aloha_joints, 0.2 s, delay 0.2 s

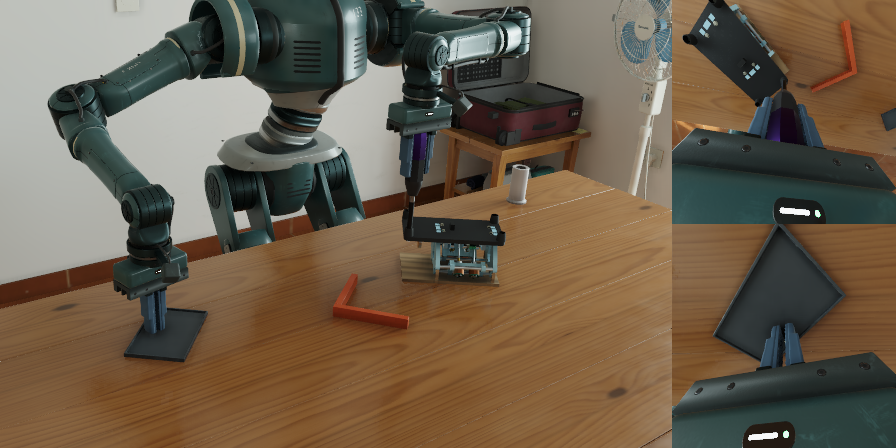R joints 14 71 -27 86 -108 77 -7, 384 -511 15, -1 0 -100, 21 -98 0, 6. L joints 96 9 -91 86 -84 90 77, 445 -29 224, 0 0 -100, 0 -100 0, 32. Torso joints 384. Base. Camera 1435 -905 688, -74 53 -40, 57 82 4
[1.670, 0.163, -1.589, 1.506, -1.470, 1.571, 1.346, 0.29, 0.246, 1.241, -0.479, 1.506, -1.881, 1.341, -0.124, 0.05, 0.384, 0.000, 0.000, 0.000]

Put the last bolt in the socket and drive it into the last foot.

[1.671, 0.162, -1.590, 1.504, -1.469, 1.574, 1.346, 0.00, 0.258, 1.249, -0.479, 1.516, -1.874, 1.356, -0.162, 0.00, 0.384, 0.000, 0.000, 0.000]
